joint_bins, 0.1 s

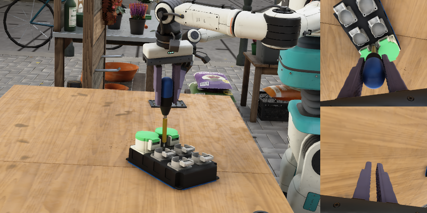R joints 47 53 -64 91 93 -57 11, 495 -187 838, 14 55 -82, -27 82 51, 11. L joints 80 64 -79 91 96 -87 -38, 479 338 969, 0 -20 -98, 90 42 -9, 36. Torso joints 408. Base. Camera 337 1789 1363, 10 -96 -27, -99 -12 6

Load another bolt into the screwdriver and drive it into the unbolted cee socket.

130 128 127 126 126 123 115 22 128 128 128 128 128 128 128 1 128 128 128 128
